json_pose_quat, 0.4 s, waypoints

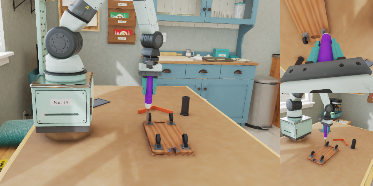R 343 29 173, -1 -2 -100, -100 3 1, 32. Camera 144 -1026 453, 14 95 -26, 99 -14 4
{"arm": {"position": [0.343, 0.029, 0.173], "rotation": [0.009, 0.696, -0.718, 0.003], "gripper": 0.032}}

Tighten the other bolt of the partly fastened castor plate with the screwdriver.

{"arm": {"position": [0.349, 0.027, 0.172], "rotation": [0.017, 0.696, -0.718, -0.013], "gripper": 0.000}}
